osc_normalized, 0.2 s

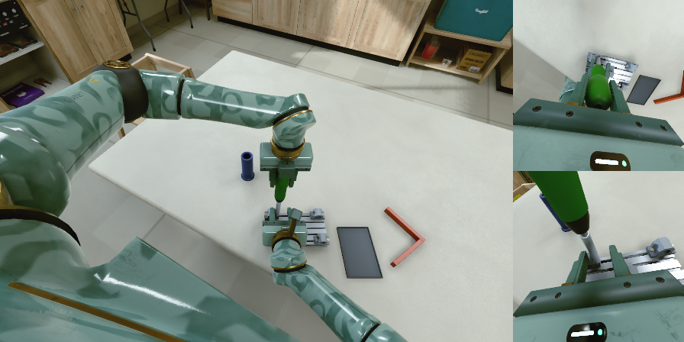R 443 155 61, 76 44 -47, 50 -86 0, 39. L 446 166 202, 1 1 -100, 50 -87 0, 36. Base. Camera 98 37 717, 53 31 -79, 50 -87 0

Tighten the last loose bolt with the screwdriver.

[0.000, 0.000, 0.000, 0.000, 0.000, 0.000, 0.29, 0.000, 0.000, 0.000, 0.000, 0.000, 0.000, 0.54, 0.000, 0.000, 0.000]
